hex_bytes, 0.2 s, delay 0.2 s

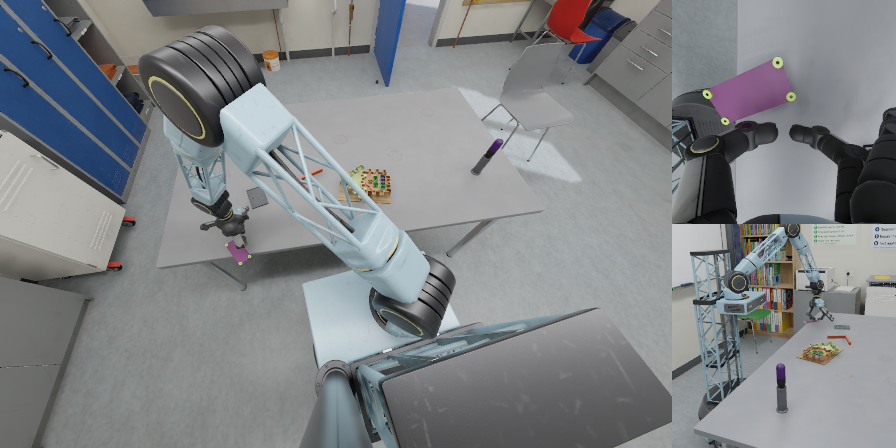R -387 856 416, 1 100 2, -29 -1 96, 13, tips 0 -19 158, 30 124 157, 0 17 160, -30 125 157. Base. Camera 885, 0 88 48, 100 0 0

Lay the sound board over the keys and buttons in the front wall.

92D83B7F67E47D54F4E9F800800800800800800800800800800800800800800800
